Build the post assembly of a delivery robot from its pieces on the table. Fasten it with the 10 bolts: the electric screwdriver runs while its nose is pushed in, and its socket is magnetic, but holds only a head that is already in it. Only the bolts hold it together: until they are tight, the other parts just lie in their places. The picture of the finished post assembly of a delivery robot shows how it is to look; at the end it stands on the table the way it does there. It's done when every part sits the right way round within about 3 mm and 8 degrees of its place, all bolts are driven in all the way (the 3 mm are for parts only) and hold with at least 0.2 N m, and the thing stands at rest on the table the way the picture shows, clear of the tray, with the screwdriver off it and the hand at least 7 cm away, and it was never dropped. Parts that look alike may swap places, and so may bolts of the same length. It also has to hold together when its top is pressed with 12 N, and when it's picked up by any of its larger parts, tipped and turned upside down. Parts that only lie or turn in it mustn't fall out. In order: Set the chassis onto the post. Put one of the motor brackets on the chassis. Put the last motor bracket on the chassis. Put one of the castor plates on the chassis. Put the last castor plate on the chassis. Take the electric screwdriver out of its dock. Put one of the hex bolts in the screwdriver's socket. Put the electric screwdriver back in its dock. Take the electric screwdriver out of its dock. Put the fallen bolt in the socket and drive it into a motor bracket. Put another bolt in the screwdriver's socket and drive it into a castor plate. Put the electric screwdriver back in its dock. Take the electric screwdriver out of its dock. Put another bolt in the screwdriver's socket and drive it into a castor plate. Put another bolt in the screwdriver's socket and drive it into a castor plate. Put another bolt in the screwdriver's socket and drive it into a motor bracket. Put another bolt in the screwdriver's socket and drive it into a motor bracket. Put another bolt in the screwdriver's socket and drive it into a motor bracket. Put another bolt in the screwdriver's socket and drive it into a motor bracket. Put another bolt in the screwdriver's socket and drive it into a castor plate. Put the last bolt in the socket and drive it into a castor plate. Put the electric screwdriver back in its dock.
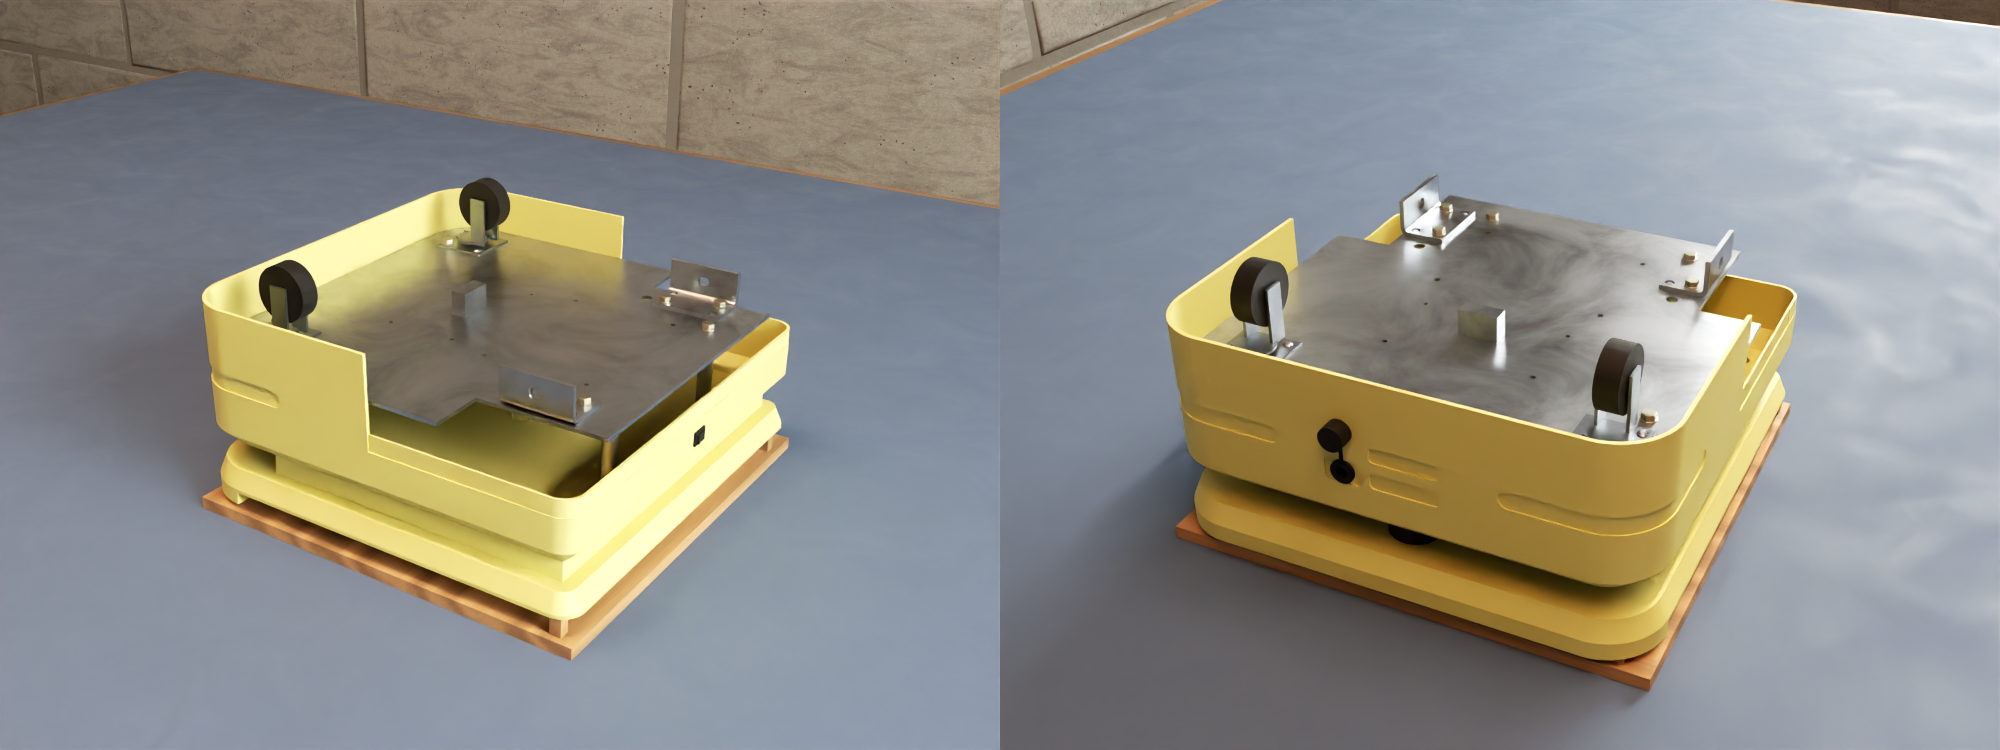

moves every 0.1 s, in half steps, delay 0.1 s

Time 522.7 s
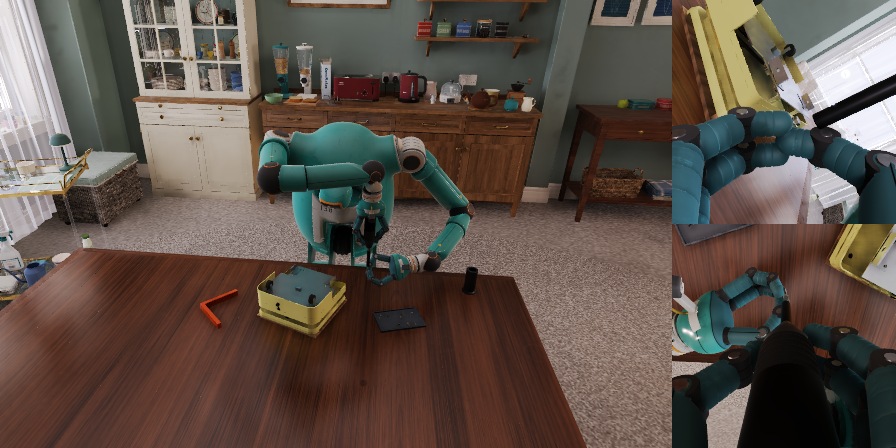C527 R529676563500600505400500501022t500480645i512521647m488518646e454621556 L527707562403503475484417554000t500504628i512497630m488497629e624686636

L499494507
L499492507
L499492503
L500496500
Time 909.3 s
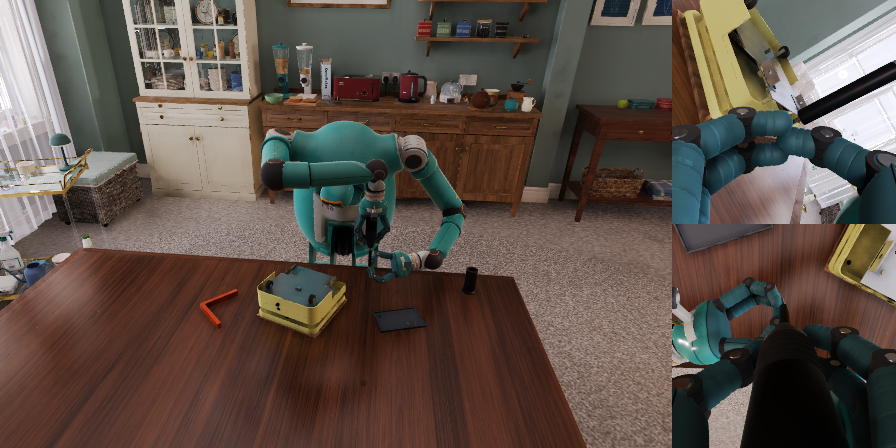C527 R530676562498600502400498501021t500480646i512521646m488517647e456619556 L528706563403502476485417554000t500504629i512497630m488496630e619690642

L501504502m500502499
hold
L500500500
hold
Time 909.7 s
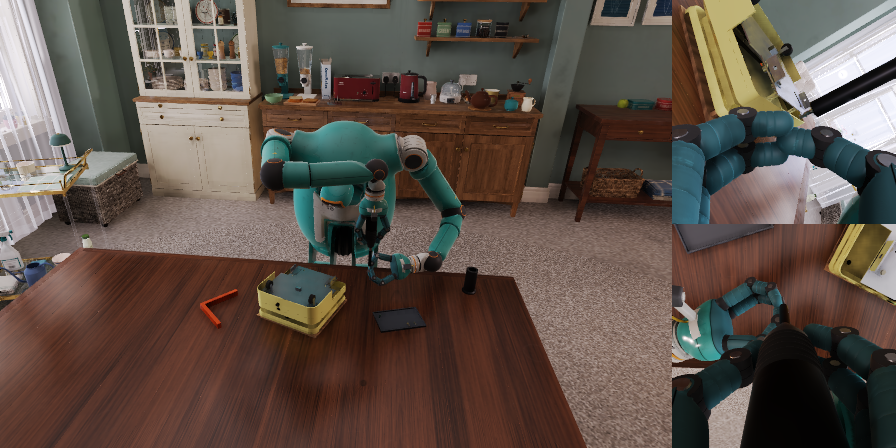C527 R530676562498600502400498501021t500480646i512521646m488517647e456619556 L528707563403502476485417554000t500504629i512497629m488496630e618691642

hold
hold
hold
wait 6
L503500501
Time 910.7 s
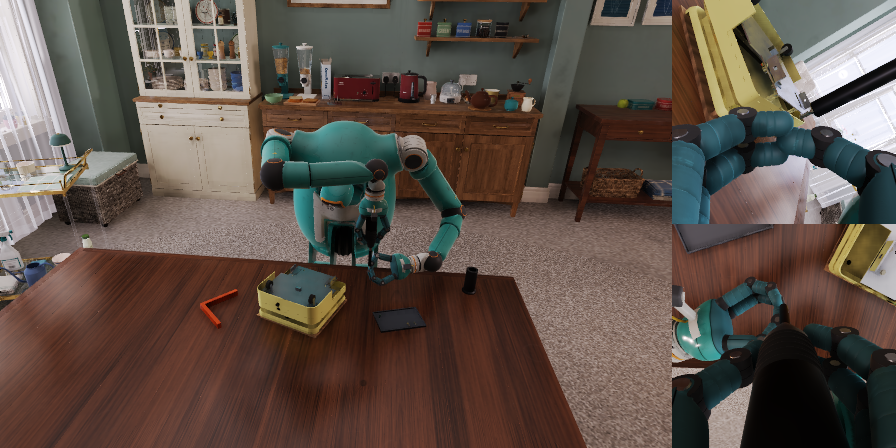C527 R530676562498600502400498501021t500480646i512521646m488517647e456619556 L528707563403502476485417554000t500504629i512497629m488496630e618691642

R500494500 L511502503t500501500i500498501m500499500
R500488500t500531483 L519502506500502500500t500505501i500495501m500496500
R499472503 L526504511496508497500t500507501i500493501m500494500
R496456502 L522506516492518493500i500494500
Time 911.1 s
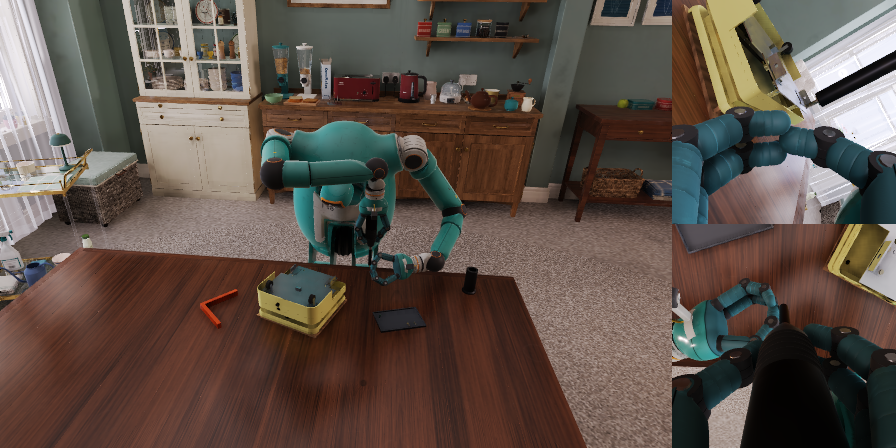C527 R530674563498600502400498501021t500480646i512521646m488517647e456618556 L531708564403502477485417554000t500507629i512495630m488494630e619690643

R487440502 L479504515486532485500i500496500
R474436502 L436502510480544479500
R445460501 L429500507478550475500
R417492500 L445500506476548472500
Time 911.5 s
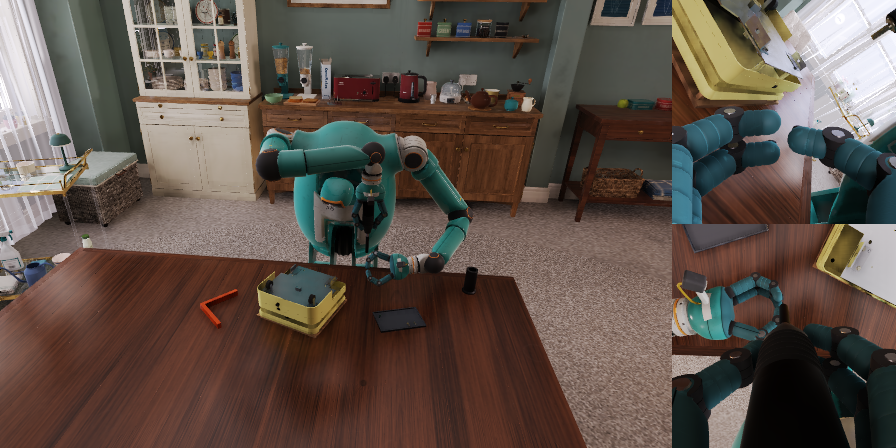C527 R526662563499600501400499501021t500480646i512521646m488517647e453611557 L524709567401513503492426567004t500511630i512490630m488490630e622689631

R406506501 L462498504475544468500
R407506503 L477496498474542466500
R407506503 L496496488471540465500
R406508501 L510496479470538464500
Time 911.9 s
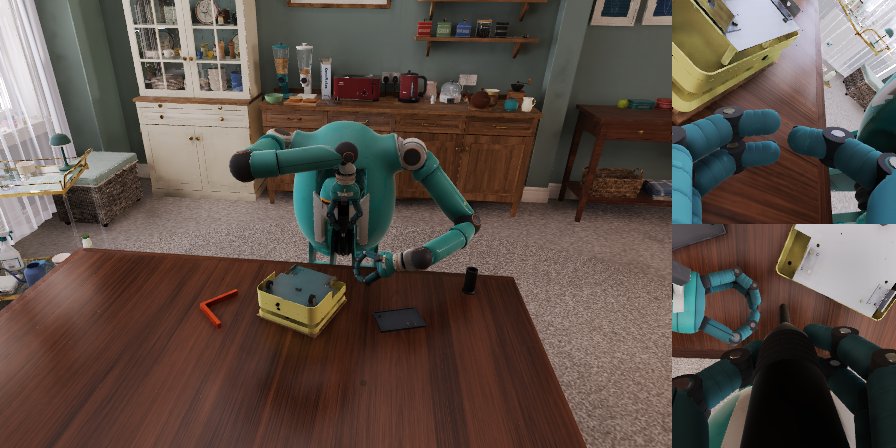C527 R505663563499600502400499501021t500481646i512521646m488517647e434613558 L517709568413539529501442581004t500511630i512490630m488490630e621684607

R403508500501500502500 L525496469470534459500
R405508499 L537496458470532459500
R408508496 L547496447470528459500
R411510494 L556498438470524459500
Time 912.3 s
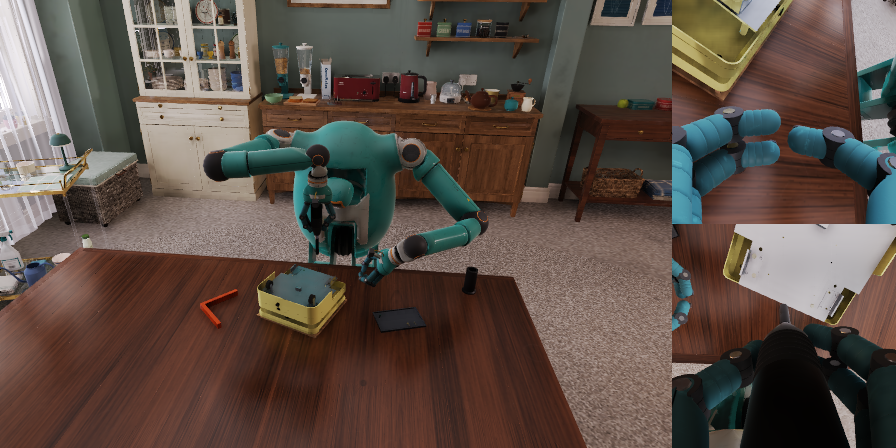C527 R484665563498600502400498501021t500481646i512521646m488517647e413615565 L525709560438570536509461592004t500511630i512490630m488490630e620673587

R423516499 L558504434469522462500
R441524508 L558514434473518464500
R466532508m500480491 L559522436475514468500
R488536504 L558526437476510470500
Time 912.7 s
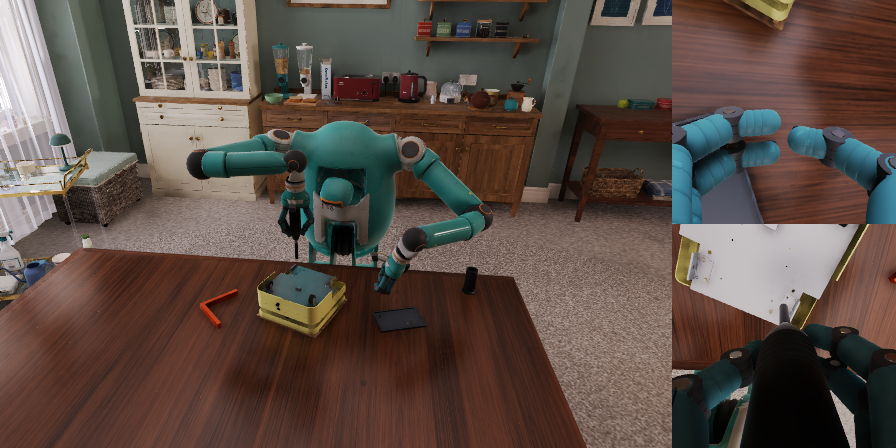C527 R468670564498600502400498501021t500481646i512521646m488517646e397618576 L538712545466590526514478596004t500511630i512490630m488490630e619663575

R500530500 L558526439476508472500
R502518499 L559524436476508472500
R500506500 L560522438479506472500
L556518442481506476500
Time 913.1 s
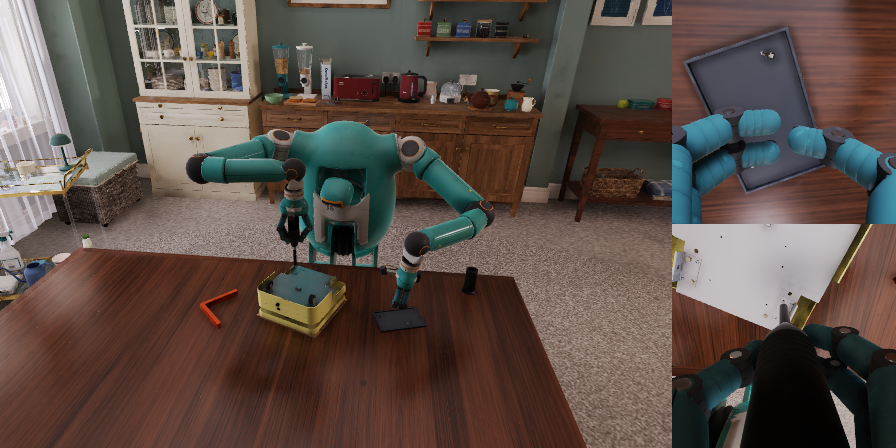C527 R468676564498600502400498501021t500481646i512521646m488517647e396622577 L552717531488599511517492598004t500511630i512490630m488490630e618658571

L541514457484504481500
L526510471489502488500
L513506486495502494500
hold
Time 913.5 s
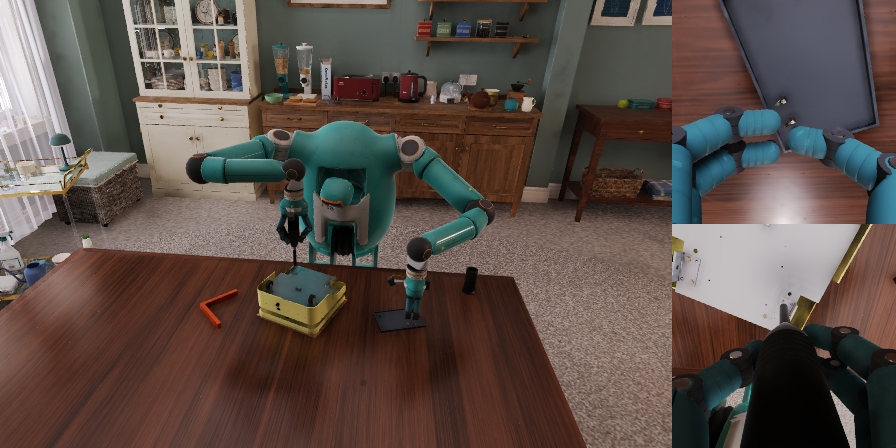C527 R468676564498600502400498501021t500481646i512521646m488517647e396622577 L560720522500600501519499598004t500511630i512490630m488490630e617656570

hold
hold
L500500500
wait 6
R501500502
R501502502
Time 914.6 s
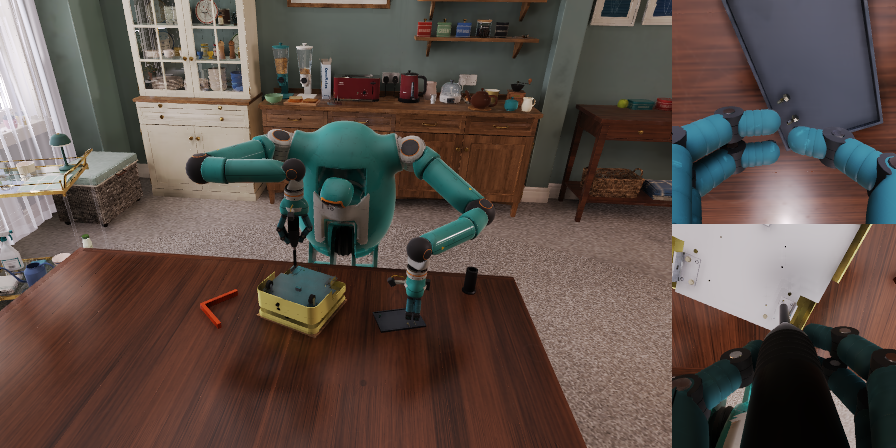C527 R468676564498600502400498501021t500481646i512521646m488517647e396622577 L560720522500600501520499598004t500511630i512490630m488490630e617656570

R500506500
R500514500
R499520503
R499516503
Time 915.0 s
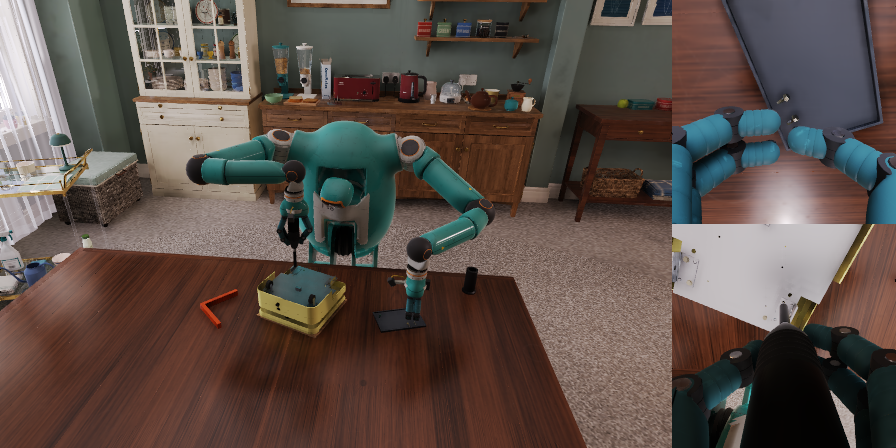C527 R468678564498600502400498501021t500481646i512521646m488517647e396623577 L560720522500600501520499598004t500511630i512490630m488490630e617656570

R500510500
R502504499
R500502500
hold
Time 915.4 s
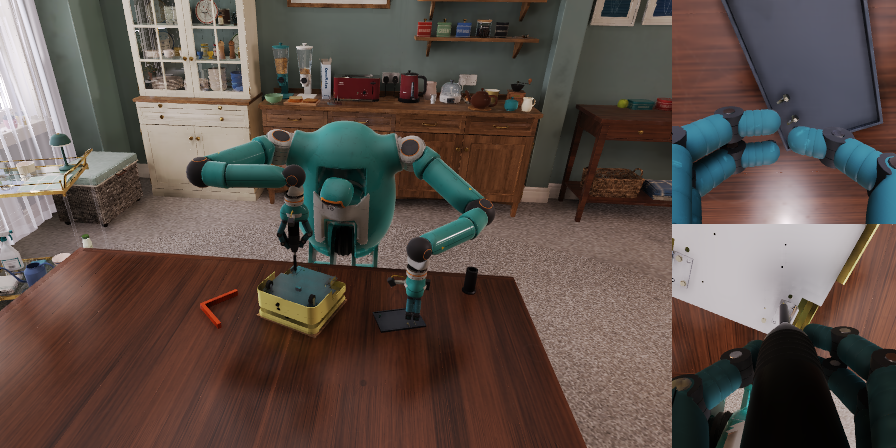C527 R468681564498600502400498501021t500481646i512521646m488517647e396625577 L560720522500600501520499598004t500511630i512490630m488490630e617656570

hold
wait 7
R500500500
R502504499
R502506499
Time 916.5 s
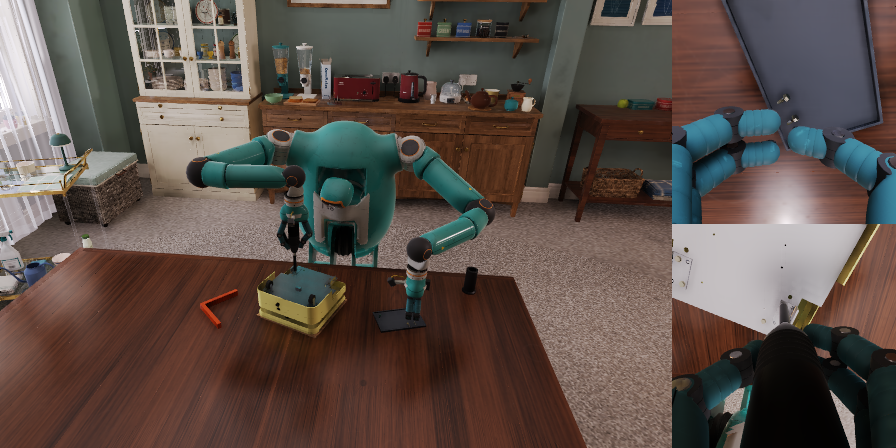C527 R468682564498600502400498501021t500481646i512521646m488517647e395625577 L560720522500600501520499598004t500511630i512490630m488490630e617656570

hold
hold
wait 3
R500502500
R498508501
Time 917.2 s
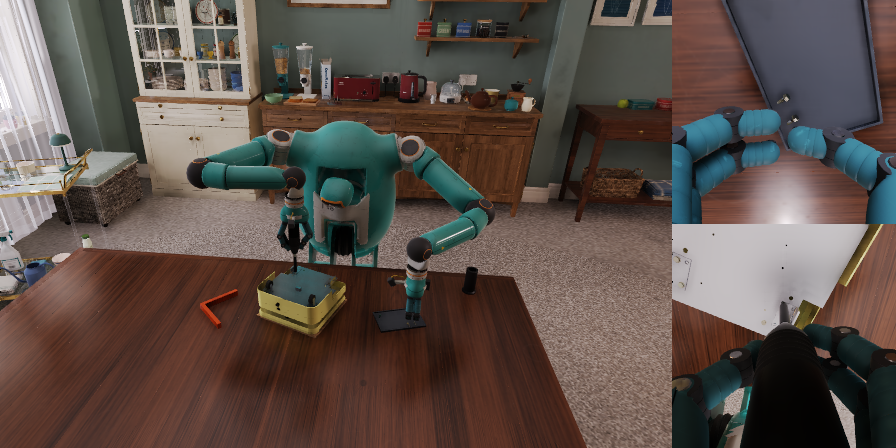C527 R468683564498600502400498501021t500481646i512521646m488517647e396626577 L560720522500600501520499598004t500511630i512490630m488490630e617656570

R499510503
R500508500
R500510500
hold
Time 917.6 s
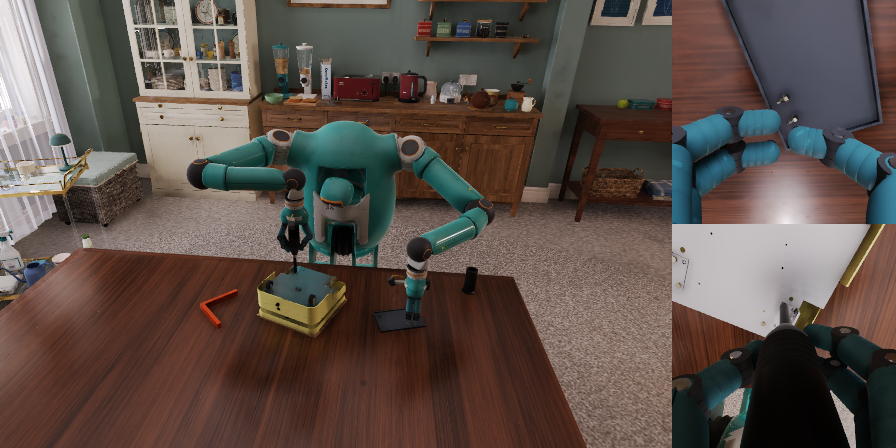C527 R468684564498600502400498501021t500481646i512521646m488517646e396627577 L560720522500600501520499598004t500511630i512490630m488490630e617656570

hold
R498506501
hold
R499506503
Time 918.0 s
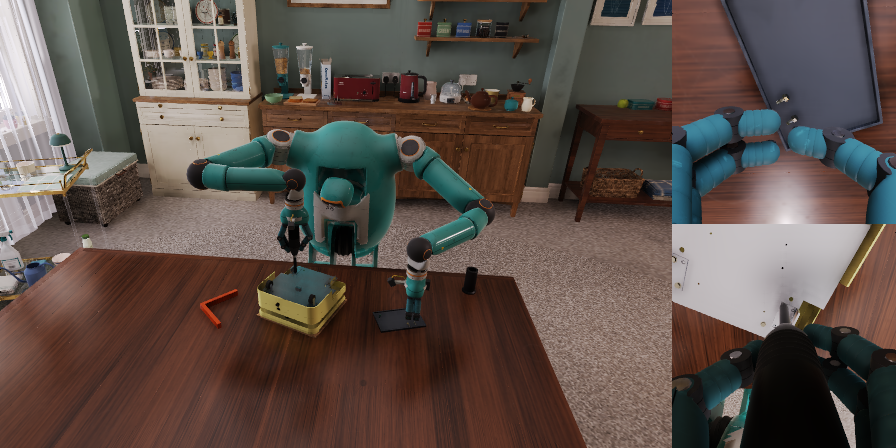C527 R468684564498600502400498501021t500481646i512521646m488517646e396627577 L560720522500600501520499598004t500511630i512490630m488490630e617656570

hold
R498508501
hold
hold
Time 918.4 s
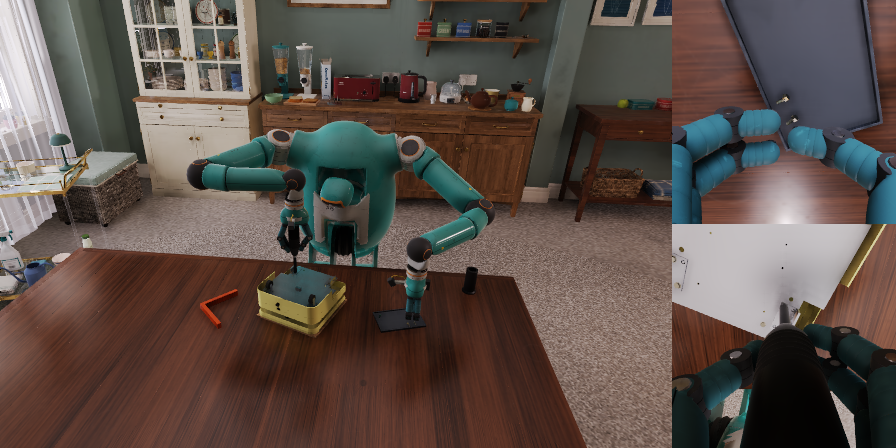C527 R468685564498600501400498501021t500481646i512521646m488517646e395627577 L560720522500600501520499598004t500511630i512490630m488490630e617656570

hold
hold
hold
R498508501
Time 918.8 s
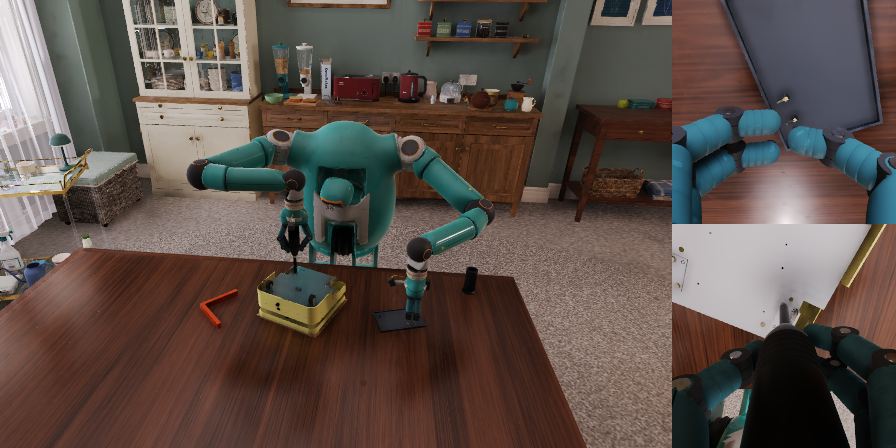C527 R468685564498600501400498501021t500481646i512521646m488517646e395627577 L560720522500600501520499598004t500511630i512490630m488490630e617656570

hold
hold
hold
hold
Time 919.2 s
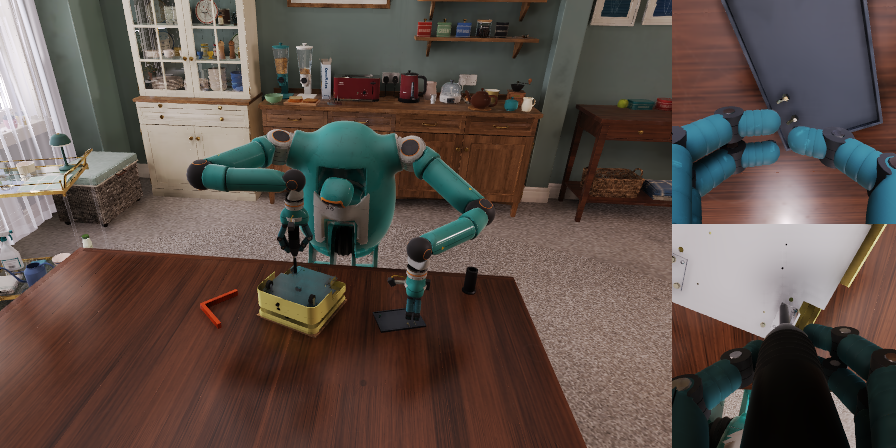C527 R468685564498600501400498501021t500481646i512521646m488517646e395627577 L560720522500600501520499598004t500511630i512490630m488490630e617656570

hold
R499508503
hold
hold
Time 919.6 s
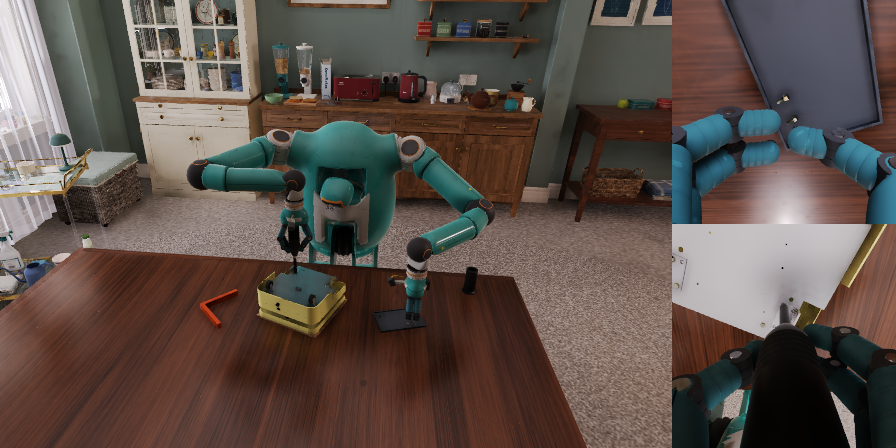C527 R468685564498600501400498501021t500481646i512521646m488517646e395627577 L560720522500600501520499598004t500511630i512490630m488490630e617656570

Rt500531484
R498508501
hold
hold
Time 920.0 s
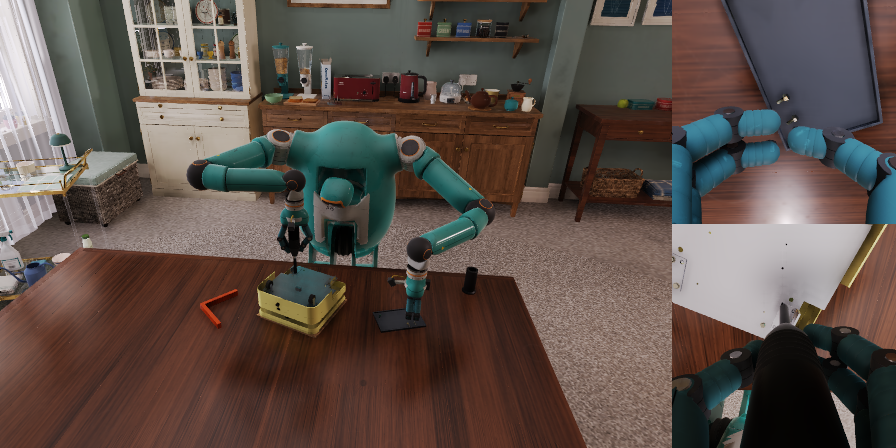C527 R468685564498600501400498501021t500481646i512521646m488517646e395627577 L560720522500600501520499598004t500511630i512490630m488490630e617656570

hold
hold
R498508501
hold
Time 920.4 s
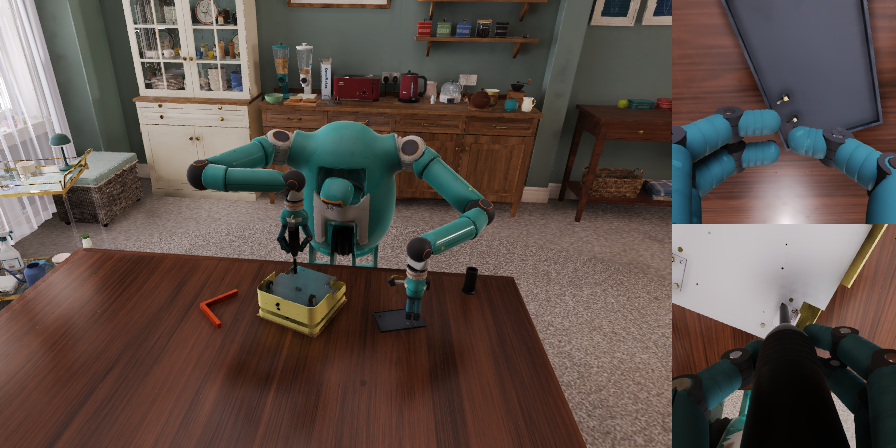C527 R468685564498600501400498501021t500481646i512521646m488517647e395627577 L560720522500600501520499598004t500511630i512490630m488490630e617656570

R499508503501502502500
hold
R498508501
hold
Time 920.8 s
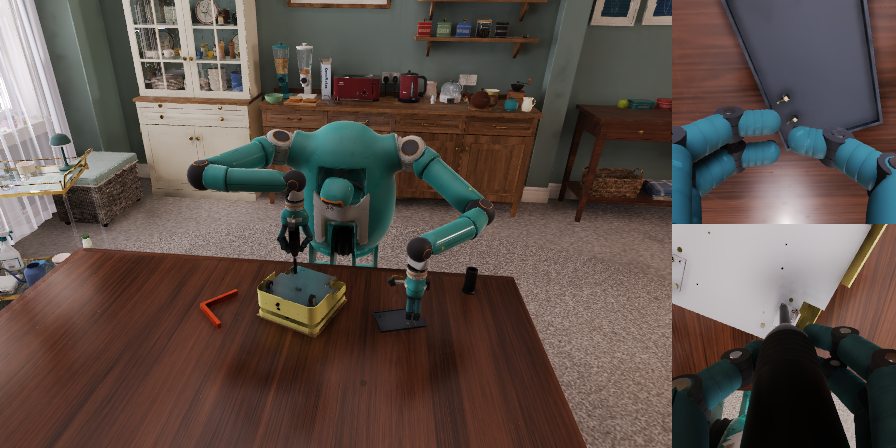C527 R468685564498600501400498501021t500481646i512521646m488517646e396627577 L561720522500600501520499598004t500511630i512490630m488490630e617656570

hold
hold
hold
hold
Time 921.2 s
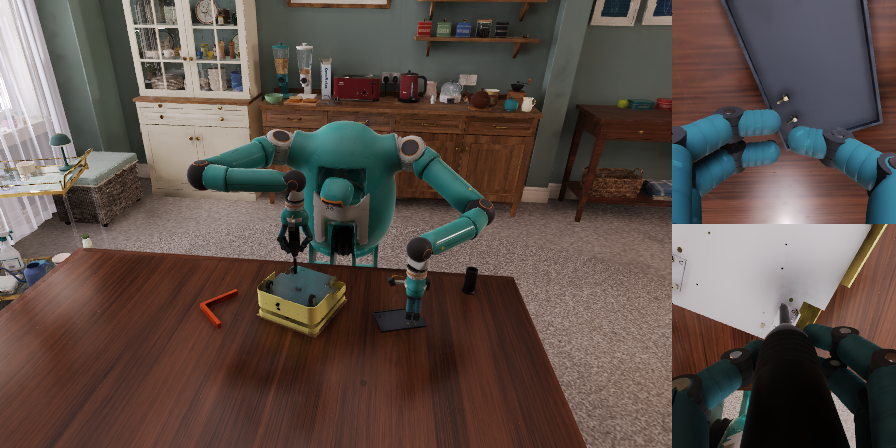C527 R468685564498600501400498501021t500481646i512521646m488517646e396627577 L560720522500600501520499598004t500511630i512490630m488490630e617656570

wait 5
R498506501
R498504501
R498500501
R500494500
R500488500500500500500
R500486500
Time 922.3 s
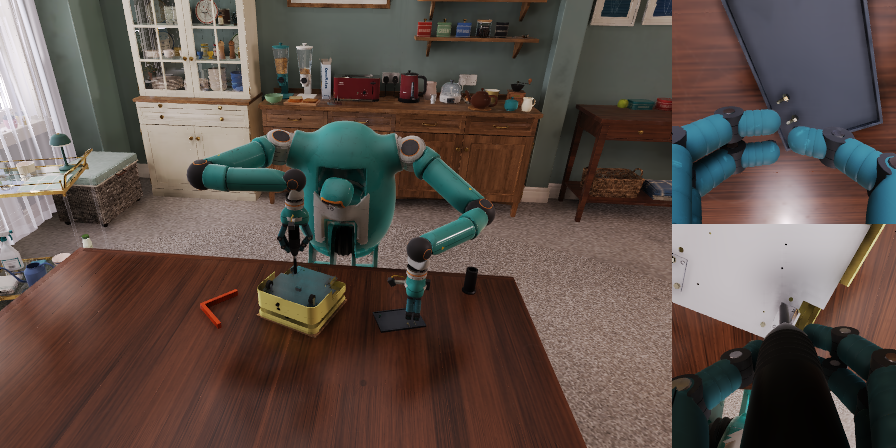C527 R468684564498600501400498502021t500481646i512521646m488517647e396627577 L560720522500600501520499598004t500511630i512490630m488490630e617656570

R500470500
R500454500
R500454500
R502464499
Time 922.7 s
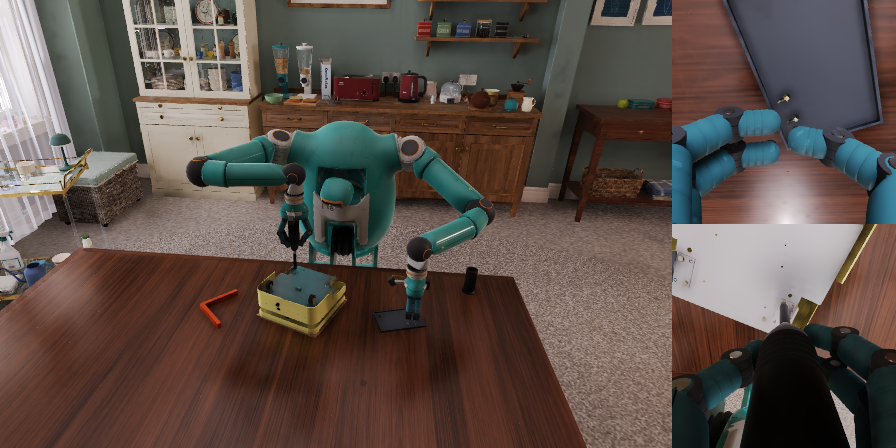C527 R468678564498600501400498501021t500481646i512521646m488517647e396623577 L560720522500600500520499598004t500511630i512490630m488490630e617656570

R500480500
R500490500
hold
hold
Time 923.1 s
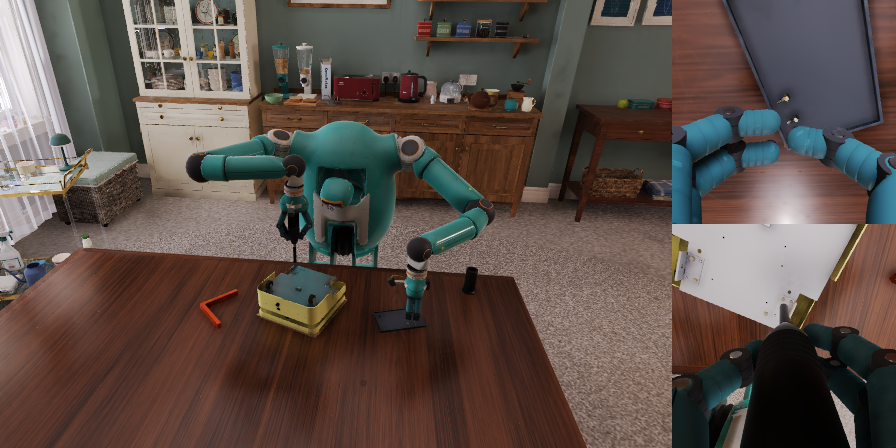C527 R468673564498600501400498502021t500481646i512521646m488517647e396620577 L560720522500600501520499598004t500511630i512490630m488490630e617656570

hold
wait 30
L499500498t500504500i500496500m500496500
L495496491496500500500t500512500i500488500m500487500
L491494482492500502500t500520500i500480500m500480500
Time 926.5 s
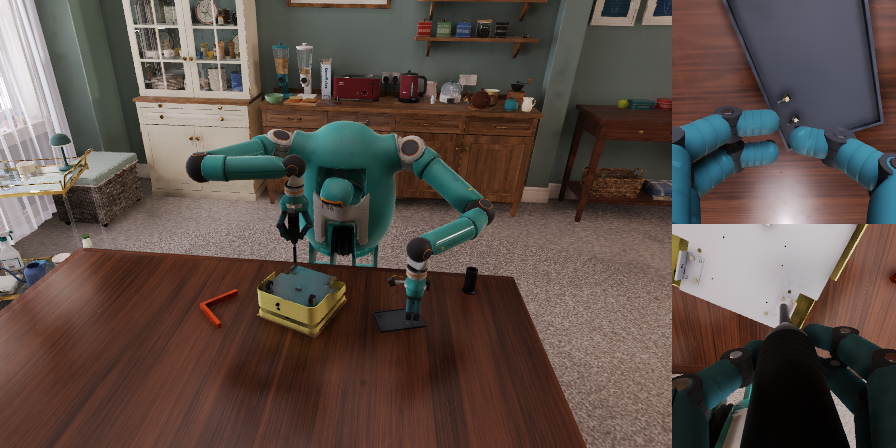C527 R468673564498600501400498502021t500481646i512521646m488517647e396621577 L560720522500600500520500598009t500514630i512487630m488488630e617656570

L484490468488500504500t500520505i500475510m500475510
L478486457486500503500t500520513i500475516m500475516
L477490451483500502500t500517514
L480500456484500504500
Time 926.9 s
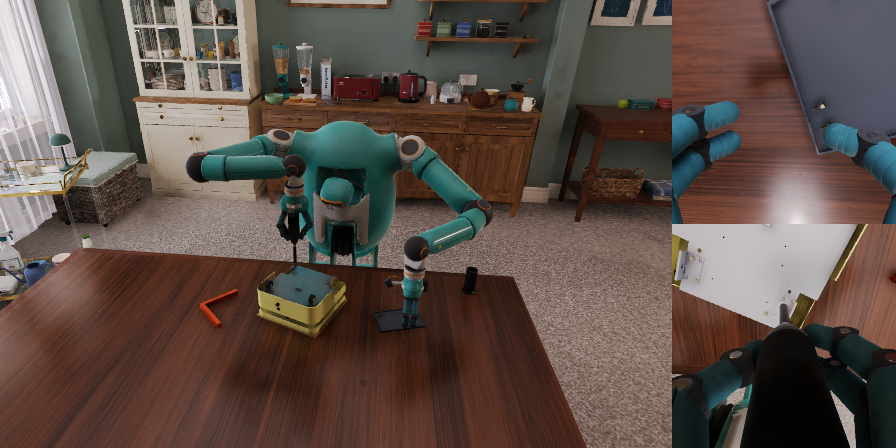C527 R468673564498600501400498502021t500481646i512521646m488517647e396621577 L556718514498600491520509598064t500539639i512458643m488458643e615656568

L487520475490500503500
L496534493t500501501
L500532500
L501520502
